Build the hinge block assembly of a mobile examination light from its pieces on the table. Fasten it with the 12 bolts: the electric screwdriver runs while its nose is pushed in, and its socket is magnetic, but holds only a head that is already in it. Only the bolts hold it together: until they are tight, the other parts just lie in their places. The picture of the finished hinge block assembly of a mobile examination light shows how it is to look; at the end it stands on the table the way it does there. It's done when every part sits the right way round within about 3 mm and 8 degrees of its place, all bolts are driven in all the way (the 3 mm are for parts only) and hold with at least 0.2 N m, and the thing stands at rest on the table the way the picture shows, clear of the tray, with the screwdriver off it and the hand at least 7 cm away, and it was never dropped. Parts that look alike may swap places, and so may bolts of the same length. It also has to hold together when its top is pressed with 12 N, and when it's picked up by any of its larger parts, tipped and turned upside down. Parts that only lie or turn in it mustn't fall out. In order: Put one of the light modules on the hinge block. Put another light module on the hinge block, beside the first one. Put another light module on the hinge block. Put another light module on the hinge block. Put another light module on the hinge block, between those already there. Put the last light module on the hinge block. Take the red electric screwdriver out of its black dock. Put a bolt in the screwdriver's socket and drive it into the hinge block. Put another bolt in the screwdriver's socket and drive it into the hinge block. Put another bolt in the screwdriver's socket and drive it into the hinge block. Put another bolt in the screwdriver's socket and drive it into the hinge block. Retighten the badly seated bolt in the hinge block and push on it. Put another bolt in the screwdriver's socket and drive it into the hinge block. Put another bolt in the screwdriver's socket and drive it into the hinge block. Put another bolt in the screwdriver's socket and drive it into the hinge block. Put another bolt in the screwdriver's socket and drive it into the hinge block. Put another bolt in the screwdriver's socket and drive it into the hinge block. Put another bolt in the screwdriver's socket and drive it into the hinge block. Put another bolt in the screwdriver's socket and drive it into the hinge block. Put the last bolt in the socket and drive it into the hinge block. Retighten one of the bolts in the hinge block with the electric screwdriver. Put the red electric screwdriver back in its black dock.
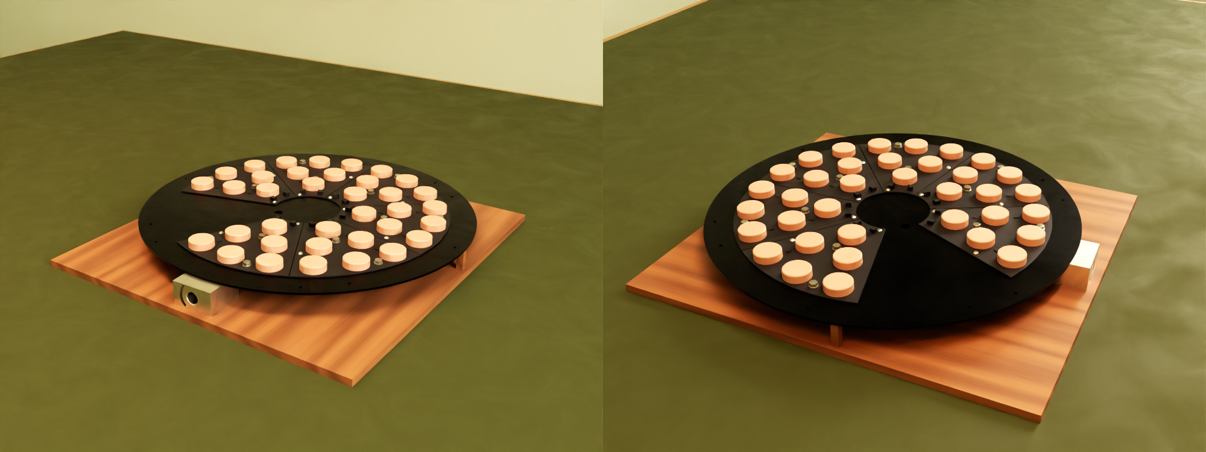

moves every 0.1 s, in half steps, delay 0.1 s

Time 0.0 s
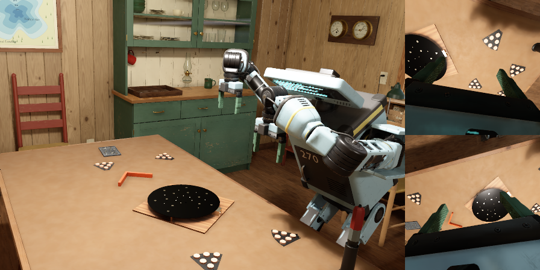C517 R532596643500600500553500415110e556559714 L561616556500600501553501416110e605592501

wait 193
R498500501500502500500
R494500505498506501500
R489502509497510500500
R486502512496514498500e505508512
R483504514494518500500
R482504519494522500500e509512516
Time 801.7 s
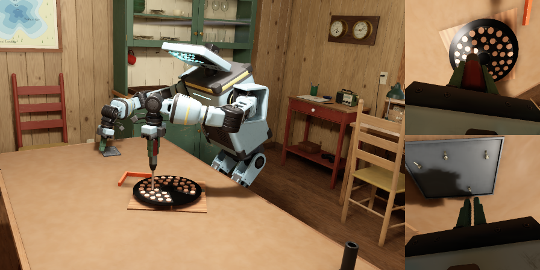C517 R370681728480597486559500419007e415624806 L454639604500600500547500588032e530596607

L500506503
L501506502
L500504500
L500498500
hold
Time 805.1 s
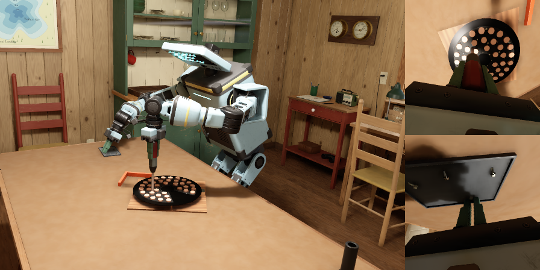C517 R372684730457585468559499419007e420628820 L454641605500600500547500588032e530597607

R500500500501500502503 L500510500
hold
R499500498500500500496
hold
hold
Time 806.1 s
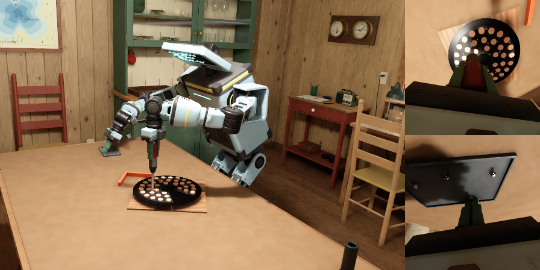C517 R372684730457585469559500419003e420628820 L454641605500600500547500588032e530597607

hold
hold
hold
hold
hold
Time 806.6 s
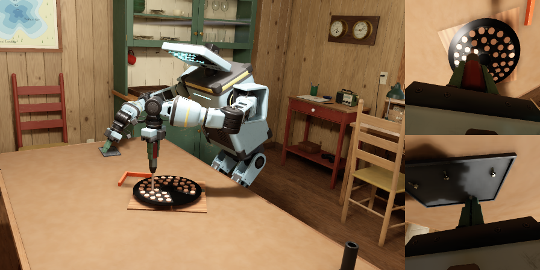C517 R372684730457584469559500419002e420628820 L454641605500600500546500589032e530597607

hold
R500494500
R500484497
R500476497
R500474500
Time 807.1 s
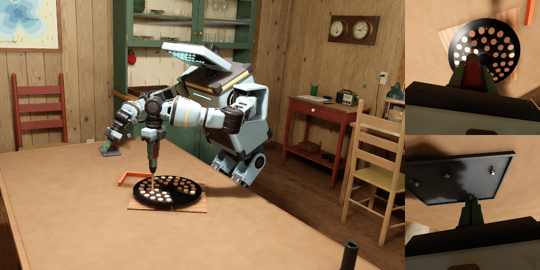C517 R372682730457584469559500419002e420627820 L454641605500600500547500588032e530597607

R500480500
hold
hold
hold
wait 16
R499494498
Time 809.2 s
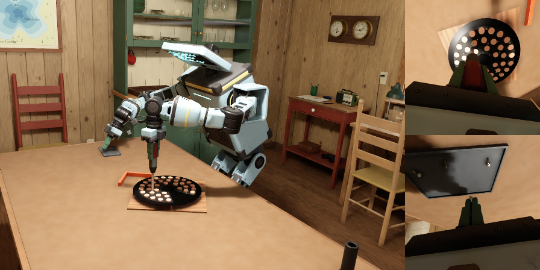C517 R372679730457584469559500419002e420626820 L454641605500600500547500588032e530597607

R500486497499500498500 L500506500
R510476494496504493500 L500502500
R525468486494508487500 L499496498
R544466475490516477500 L499488498
R565470462485526465500 L500482500
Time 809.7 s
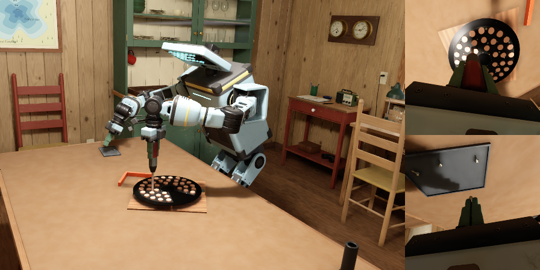C517 R378672727463587467553490416002e418625819 L454641605500600500547500588032e530597607

R582476455483532456500 L500468503
R594484450484534451500 L501458510500498500500
R597490450487536448500 L500456524500494503500
R596490448490538445500 L501458541503492503500
R597490447492538446500 L502462560504488502500
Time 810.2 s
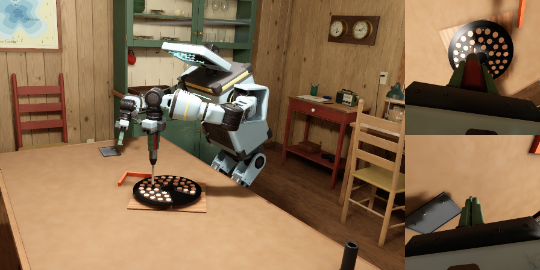C517 R402667713493592462510462408002e418630809 L454631610499600501543499590032e530593607

R597488447495538446500 L503464580503484503500
R597488447498538446500 L502466591504482505500
R596488448501538446500 L504468592507482505500
R594488447504536446500 L502470594505482503500
R596488446507536444500 L502470597505480503500
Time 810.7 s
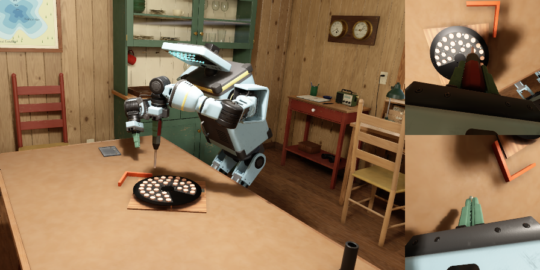C517 R429664698526587457458470414002e420638795 L455622633495600504528497596032e527591608

R588488449509532447500 L502470597507480502500e477482510
R579488457510528454500e520526459 L502468597508482503500
R560488469508522464500 L501468595505482503500e468482518
R538488477504514478500 L501466595507482505500
R523502490504506486500 L502478594507482502500
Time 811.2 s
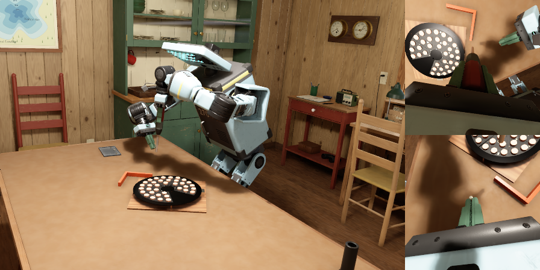C517 R448661687547576455433498426002e425644785 L456614660491599509510492599032e519586612

R509498495 L501472589505482503500
L500484577505484503500
L500498561504488502500
L499510541503492500500
L497520521503496500500
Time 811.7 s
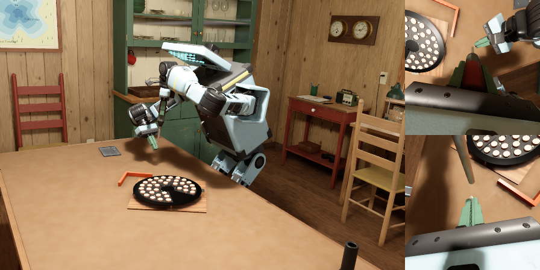C517 R449661687549575455432500427002e425645784 L456612679488599511497489599032e511583618

L498522510
L498516504
L498508501
hold
R500498500
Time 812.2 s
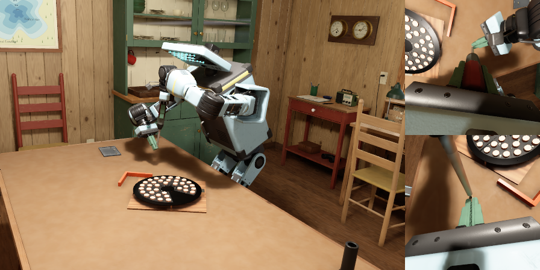C517 R449661687549575455432500427002e425645784 L455616680487599512497488599032e510586618

hold
R500500500
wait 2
L501500502
L501504502
L501506502
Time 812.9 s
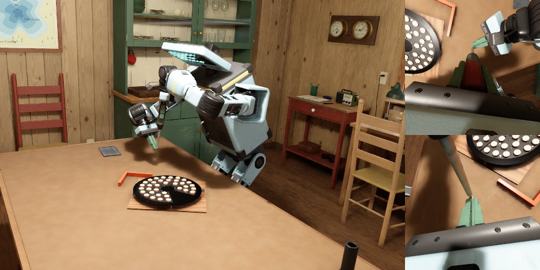C517 R449661687549575455432500427002e425645784 L455617680487599512497488599032e510586618

L498504501
L498504501
L498504501
L500504500
R500498500 L501502502
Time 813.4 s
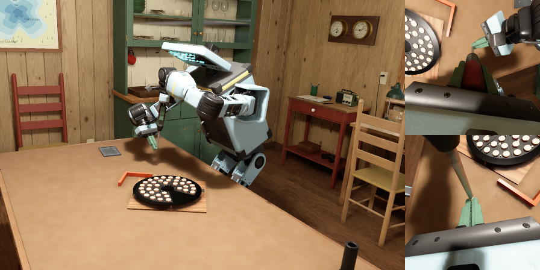C517 R449661687549575455432500427002e425645784 L455619680487599512497488599032e510587618

L500496500
L500496500
hold
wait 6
L501500502
L500502503
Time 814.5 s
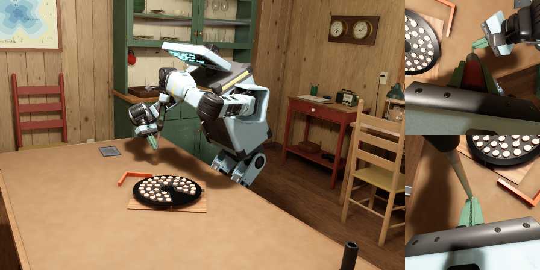C517 R449661687549575455432500427002e425645784 L455618681487599512497488599032e510587618

hold
L497500503500502500500
L495500504498510501500
L497500503497520503500
L498500501494540505500
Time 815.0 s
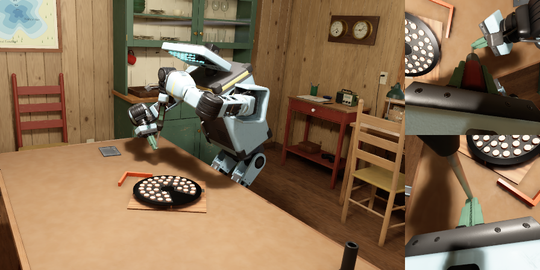C517 R449661687548575455432500427002e425645784 L455619681488599511505489599032e509587619

L500502500494560508500
L500502500492570509500
L500500500492572509500
L500500500492570509500
L501500502492570509500
